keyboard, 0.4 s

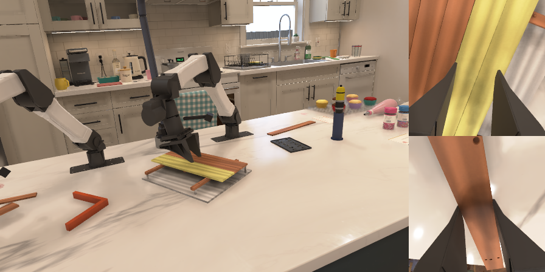R -608 371 590, -8 98 -20, 87 -3 -49, 34. L -53 338 855, 23 97 -9, -50 4 -86, 43. Camera 412, -2 30 95, 100 7 0

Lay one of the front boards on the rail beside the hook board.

R> d61 r25 s23 k9 e5 l8 x10 L> a13 r4 w33 k1 q15 j19 z10
